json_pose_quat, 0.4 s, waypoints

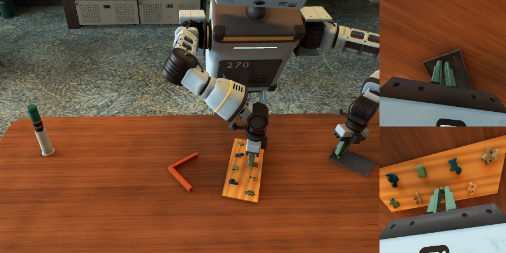R 486 -34 28, 0 0 -100, -97 26 0, 12. L 434 324 17, 3 -15 -99, -19 97 -16, 6. Base. Camera 1353 -278 893, -78 1 -63, 2 100 0
{"right": {"position": [0.486, -0.034, 0.028], "rotation": [0.000, -0.609, 0.793, 0.001], "gripper": 0.012}, "left": {"position": [0.434, 0.324, 0.017], "rotation": [0.007, -0.098, 0.992, -0.078], "gripper": 0.006}, "base": [0.000, 0.000, 0.000]}

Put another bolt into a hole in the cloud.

{"right": {"position": [0.485, -0.034, 0.033]}, "left": {"position": [0.434, 0.324, 0.016], "rotation": [0.007, -0.097, 0.992, -0.079], "gripper": 0.004}}
